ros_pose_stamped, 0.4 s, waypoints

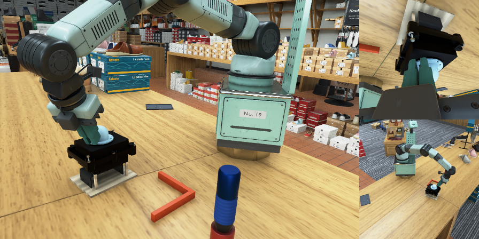R 385 364 147, -3 -49 -87, 100 -2 -2, 6. Camera 81 870 389, 17 -93 -32, -98 -19 4
pose: {position: {x: 0.3845, y: 0.3638, z: 0.1474}, orientation: {x: 0.690, y: 0.678, z: -0.188, w: 0.169}}
gripper: {position: 0.0063}

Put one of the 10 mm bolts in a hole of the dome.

pose: {position: {x: 0.3864, y: 0.3570, z: 0.1397}, orientation: {x: 0.683, y: 0.678, z: -0.213, w: 0.170}}
gripper: {position: 0.0060}
